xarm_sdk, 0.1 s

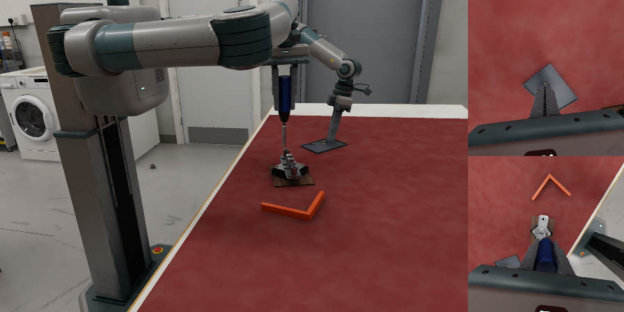R 526 28 233, 0 0 -100, -95 -30 0, 34. L 655 349 27, -20 -8 -98, 26 -97 3, 3. Base. Camera 672 -957 488, -28 88 -38, 96 27 -6
right.set_servo_cartesian([526.3, 28.3, 233.4, 179.9, 0.1, -72.5])
right.set_gripper_position(227)
left.set_servo_cartesian([655.3, 349.1, 27.3, 178.5, 12.2, 14.6])
left.set_gripper_position(19)
base.move(0.0, 0.0, 0.0)

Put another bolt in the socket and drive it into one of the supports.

right.set_servo_cartesian([526.0, 28.4, 234.8, 179.9, 0.1, -72.5])
right.set_gripper_position(161)
left.set_servo_cartesian([648.8, 337.5, 44.8, 170.9, 11.2, 5.1])
left.set_gripper_position(2)
